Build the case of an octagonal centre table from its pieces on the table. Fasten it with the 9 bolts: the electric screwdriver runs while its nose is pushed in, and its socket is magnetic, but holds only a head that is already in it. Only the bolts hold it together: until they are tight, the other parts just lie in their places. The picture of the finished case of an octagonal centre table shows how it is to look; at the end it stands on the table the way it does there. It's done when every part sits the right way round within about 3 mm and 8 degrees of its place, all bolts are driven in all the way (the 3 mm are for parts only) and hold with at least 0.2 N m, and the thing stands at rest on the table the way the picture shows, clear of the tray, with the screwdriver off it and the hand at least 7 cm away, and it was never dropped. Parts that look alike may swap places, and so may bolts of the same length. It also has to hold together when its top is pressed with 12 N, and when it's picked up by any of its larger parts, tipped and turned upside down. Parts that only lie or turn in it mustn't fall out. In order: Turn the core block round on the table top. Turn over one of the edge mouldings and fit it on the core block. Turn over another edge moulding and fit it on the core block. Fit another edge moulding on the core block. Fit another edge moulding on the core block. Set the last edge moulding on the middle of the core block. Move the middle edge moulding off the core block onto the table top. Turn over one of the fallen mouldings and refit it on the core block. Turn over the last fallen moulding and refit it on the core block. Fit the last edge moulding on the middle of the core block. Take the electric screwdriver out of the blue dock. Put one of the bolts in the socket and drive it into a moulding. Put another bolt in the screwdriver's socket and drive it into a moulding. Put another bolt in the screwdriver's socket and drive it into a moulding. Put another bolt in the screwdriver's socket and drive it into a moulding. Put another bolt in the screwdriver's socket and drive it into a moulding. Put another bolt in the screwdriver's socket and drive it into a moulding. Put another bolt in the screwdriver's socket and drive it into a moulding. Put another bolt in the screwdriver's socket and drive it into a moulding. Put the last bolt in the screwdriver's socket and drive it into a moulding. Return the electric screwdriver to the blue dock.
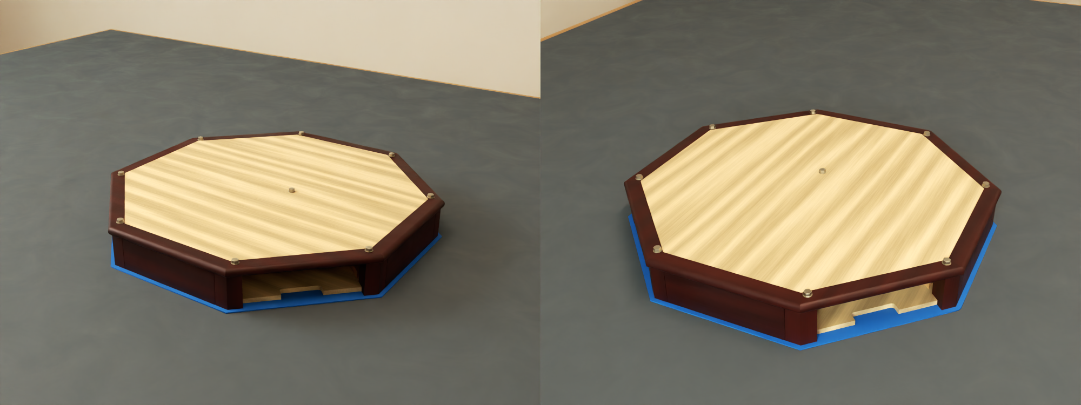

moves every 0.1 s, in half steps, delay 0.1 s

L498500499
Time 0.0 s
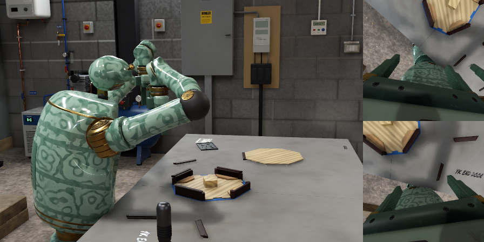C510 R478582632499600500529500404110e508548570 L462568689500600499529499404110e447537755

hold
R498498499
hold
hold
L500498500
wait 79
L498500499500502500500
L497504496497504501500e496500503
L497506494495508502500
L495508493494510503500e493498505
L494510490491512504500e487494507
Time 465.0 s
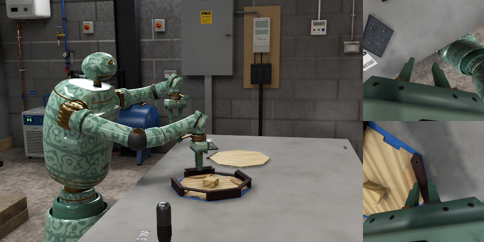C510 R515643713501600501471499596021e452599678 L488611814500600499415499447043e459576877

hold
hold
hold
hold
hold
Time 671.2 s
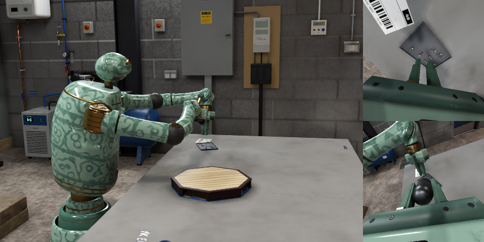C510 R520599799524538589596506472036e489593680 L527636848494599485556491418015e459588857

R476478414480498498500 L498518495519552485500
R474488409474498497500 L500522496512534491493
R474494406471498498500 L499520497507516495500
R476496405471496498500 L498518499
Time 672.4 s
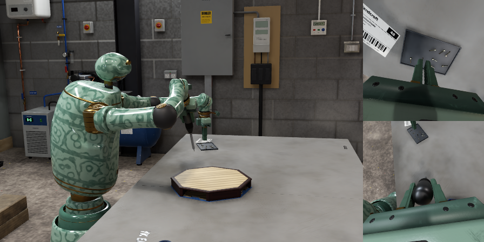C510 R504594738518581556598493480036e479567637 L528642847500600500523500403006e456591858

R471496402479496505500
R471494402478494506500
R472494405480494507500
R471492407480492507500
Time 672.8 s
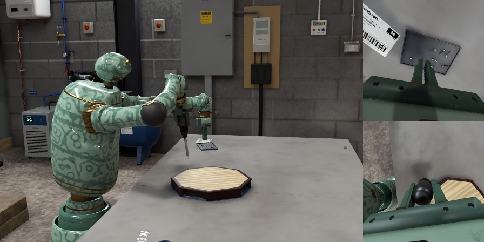C510 R498593717513589543599494485036e469563625 L528642847500600500523500403006e456591858

R472492405483492507500
R474492406485492508500
R473498411486492508500
R477502421487492507500
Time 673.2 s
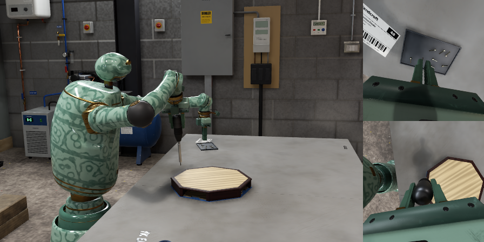C510 R492592697505594533600497491036e459563615 L528642847500600500523500403006e456591858

R484510441491492504500
R489514462494496503500
R494514481496498503500
R497510494
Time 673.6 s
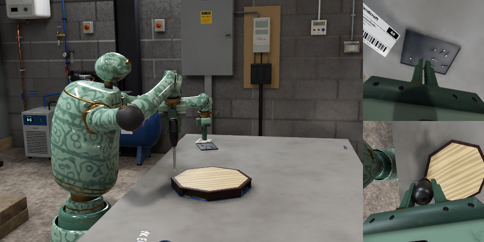C510 R489595685501596527600500495036e453565611 L528642847500600500523500403006e456591858

hold
hold
hold
hold
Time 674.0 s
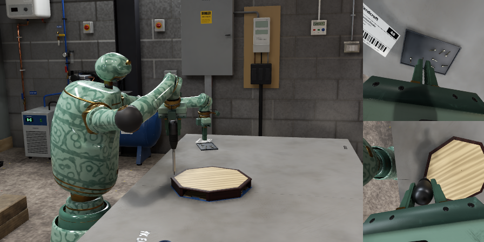C510 R489596685501596527600500496036e453565611 L528642847500600500523500403006e456591858

R497498501498500499500
hold
R500496500
hold
hold
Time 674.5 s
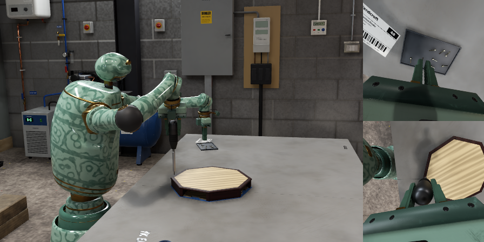C510 R489596685501597526600500496036e453565611 L528642847500600500523500403006e456591858

hold
hold
hold
hold
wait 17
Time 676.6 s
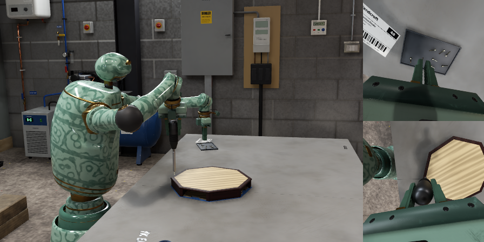C510 R489596685501596526600500496036e453565611 L528642847500600500523500403006e456591858

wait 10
R497498501 L498500499
R496500500 L498504499
R496504500 L497510501
R496506498 L497518501
R496504498 L495524502
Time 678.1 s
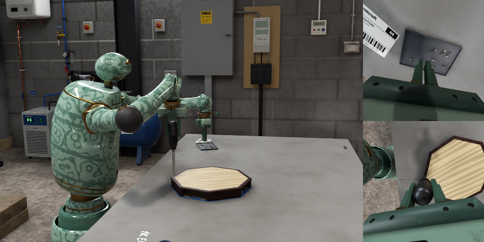C510 R488598685501596526600500495036e453566611 L527645847500600500523500403006e456593858

R497500501 L496522500
L497518501
L498516499
L498512499
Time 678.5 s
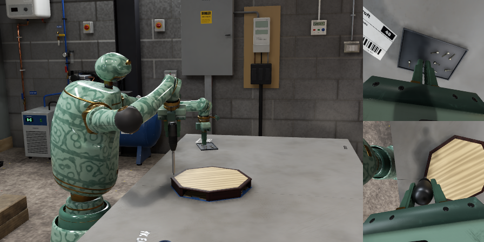C510 R488598685501597526600500495036e453566611 L527649847500600500523500403006e455595858

L500506500
L500504500
L498502499
hold
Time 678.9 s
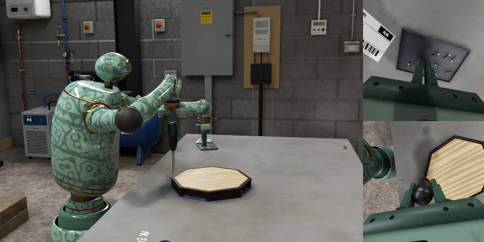C510 R488598685501596526600500495036e453566611 L527651846500600500523500403006e455595857

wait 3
R498498499
R499500497
R501500498
R500500500
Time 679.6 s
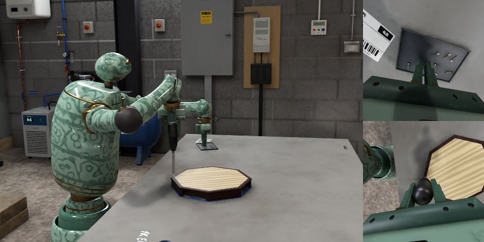C510 R489599685501596526600500495036e453566610 L527651846500600500523500403006e455595857

R497500501
R497500501
R497502501
hold
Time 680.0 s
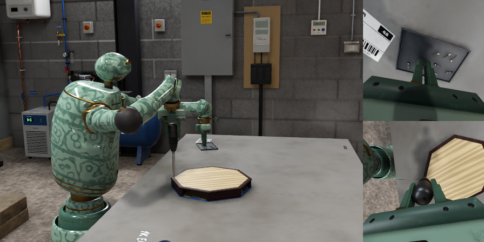C510 R488599685501597526600500495036e453566610 L527651847500600500523500403006e455595857

R498496499
hold
hold
hold
hold
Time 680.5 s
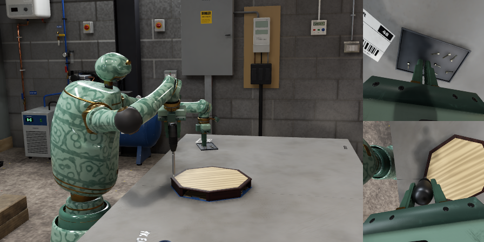C510 R488599685501596526600500495036e453566610 L527651847500600500524500403006e455595857

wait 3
R497492501
R497490501
hold
R500498500
hold
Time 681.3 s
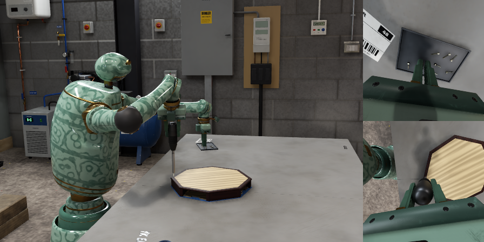C510 R488598685501596526600500496036e453566611 L527651847500600500524500403006e455595857

hold
hold
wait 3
R498500499
R498502499
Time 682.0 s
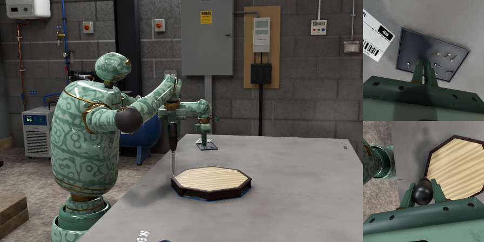C510 R488598685501596526600500496036e453566610 L527651847500600500524500403006e455595857

R498502499
R498500499
R498500499
R498502499
R500504500
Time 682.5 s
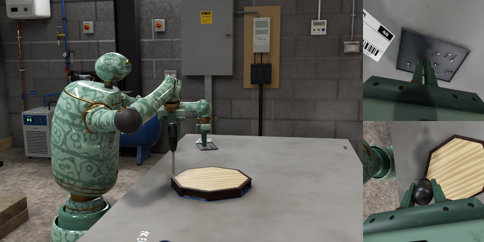C510 R488599685501596526600500495036e452567610 L527651847500600500523500403006e455595857

R500496500
hold
hold
R497498501
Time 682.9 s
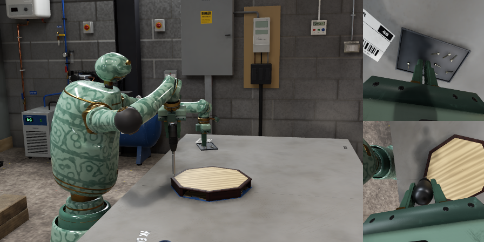C510 R488599685501597526600500496036e453567610 L527651846500600500523500403006e455595857

hold
hold
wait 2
R499494502
R499492502
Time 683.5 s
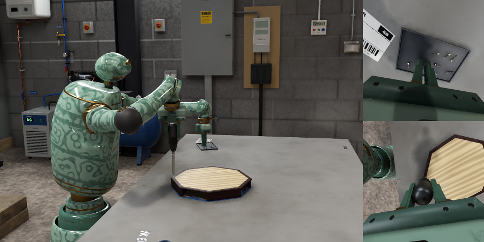C510 R488599685501596526600500495036e453566610 L527651846500600500524500403006e455595857

R499488502
R499486502
R501486503
R499490502
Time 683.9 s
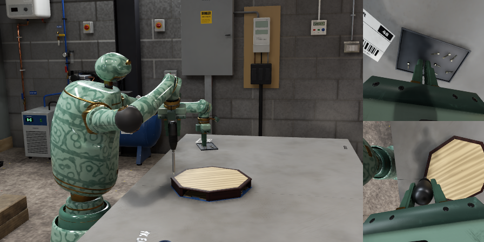C510 R489596686501596526600500496036e453565611 L527651847500600500524500403006e455595857

hold
hold
R499498502499500502500
hold
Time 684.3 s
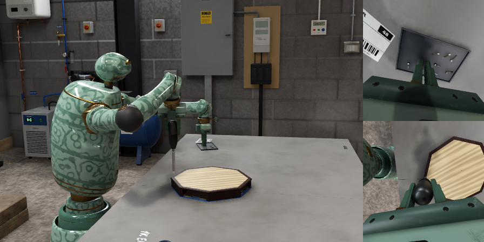C510 R488596686501597526600501496036e454565611 L527651846500600500523500403006e455595857

hold
R498496499
hold
hold
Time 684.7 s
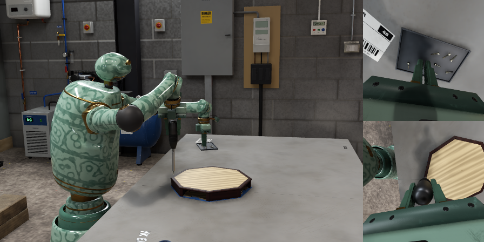C510 R489596686500597526600501496036e454565611 L527651846500600500523500403006e455595857

hold
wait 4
R500502500
R500506500
R500506500
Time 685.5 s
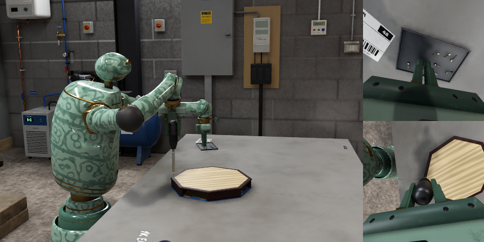C510 R489598686500597526600501496036e454565611 L527651846500600500523500403006e455595857

R498502499
R498500499
hold
hold
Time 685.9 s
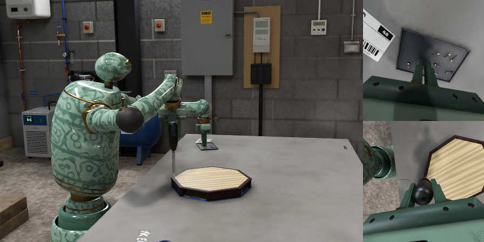C510 R489598686500597526600501496036e454566611 L527651846500600500524500403006e455595857

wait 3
R497498501
R497500501
R498502499
R498502499
R498500499
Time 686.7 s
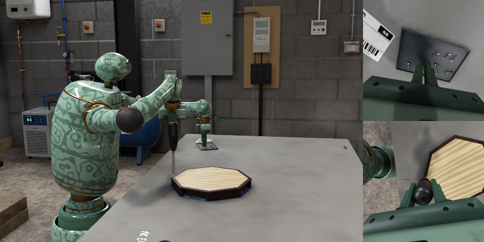C510 R489599686500597526600501496036e454566611 L527651846500600500523500403006e455595857

R498500499
R497500501
R497502501
R497502501
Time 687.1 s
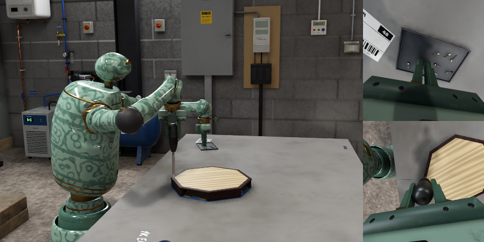C510 R488600686500597526600501495036e454567611 L527651846500600500523500403006e455595857

R500502500
R500502500
R498504499
R498504499
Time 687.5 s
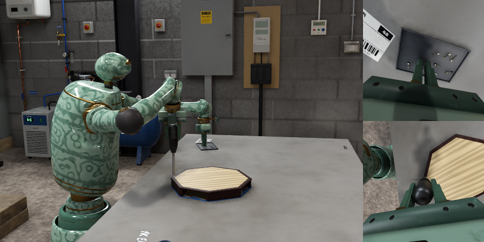C510 R489601686500597526600501496036e454567611 L527651846500600500523500403006e455595857

R500502500
R500502500
hold
R498498499
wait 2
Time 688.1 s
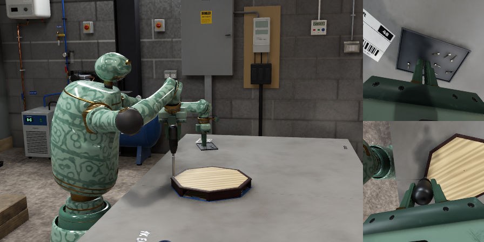C510 R489601685500597526600501495036e453568611 L527651847500600500524500403006e455595857

R500498500
hold
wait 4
R498502499
R498504499
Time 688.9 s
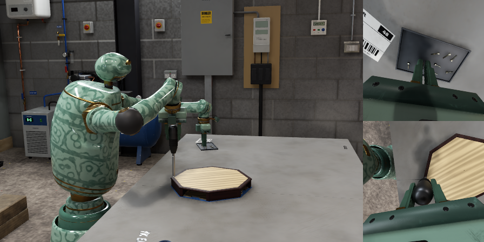C510 R489601686500597526600501495036e453568611 L527651847500600500523500403006e455595857

R498506499
R500506500
hold
R500506500
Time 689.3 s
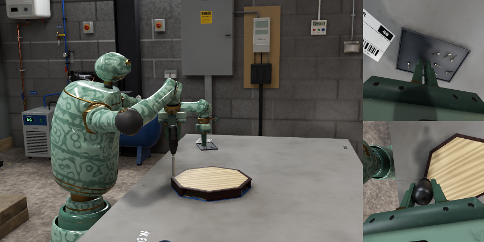C510 R489602685500597526600501495036e453568611 L527651847500600500524500403006e455595857

hold
R498506499
hold
hold
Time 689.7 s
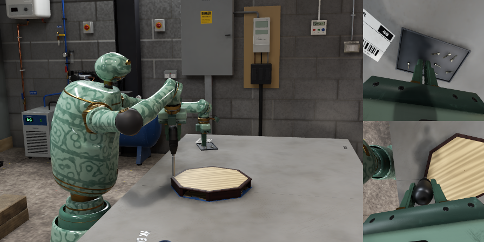C510 R489602685500597526600501495036e453568610 L527651847500600500523500403006e455595857

hold
R500504500498500499500
Re504512500
R500506500
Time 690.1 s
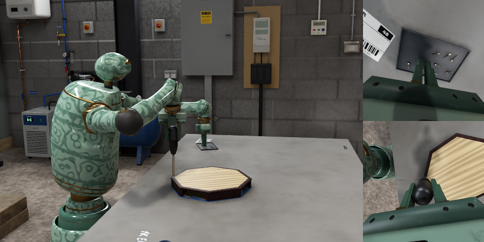C510 R489602686500597526600501495036e454569611 L527651847500600500523500403006e455595857

hold
hold
R498506499
hold
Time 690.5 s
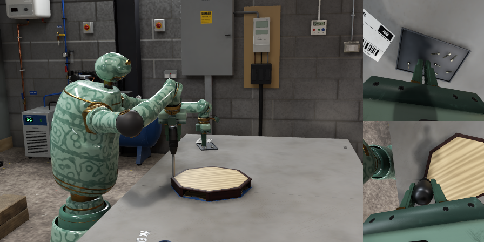C510 R489602686500597526600501496036e454569611 L527651847500600500523500403006e455595857

R500506500
R500508500
hold
hold
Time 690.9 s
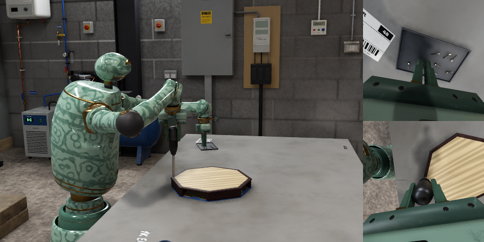C510 R488603686500597526600501496036e454570611 L527651847500600500524500403006e455595857

hold
hold
R500508500
hold
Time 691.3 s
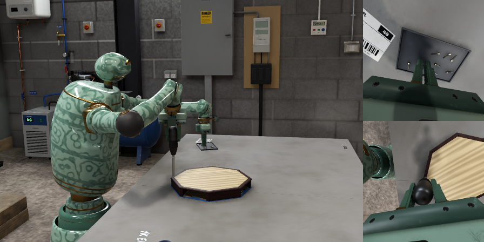C510 R489603686500597526600501495036e454570611 L527651847500600500523500403006e455595857

hold
hold
hold
hold
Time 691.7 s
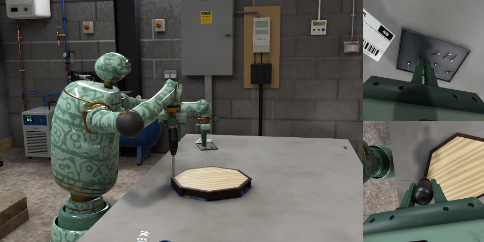C510 R489603686500597526600501496036e454570611 L527651847500600500523500403006e455595857

Re503516499
L500500500500500500494
hold
R498508499
